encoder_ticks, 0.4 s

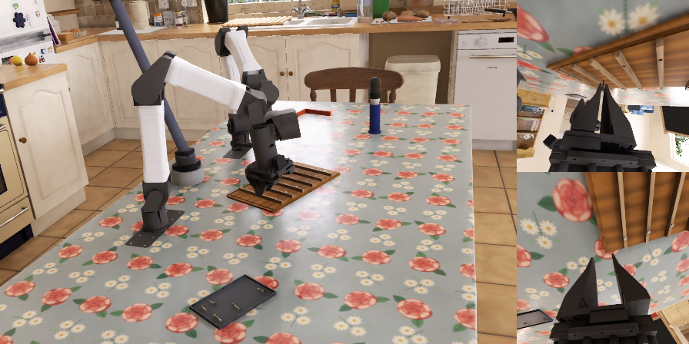R joints 20 4 114 55 86 45, 310 -162 825, 10 11 -99, 40 90 14, 30. L joints 50 -10 136 15 80 -11, 257 35 816, 27 -59 -76, 90 43 -1, 6. Camera 767 -1321 1389, -34 86 -38, 94 34 -7
2280,2088,3343,2674,3029,2558,30,2614,1934,3591,2217,2958,1921,6

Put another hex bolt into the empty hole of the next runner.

2137,2145,3266,2704,3037,2423,30,2614,1934,3591,2217,2958,1921,4
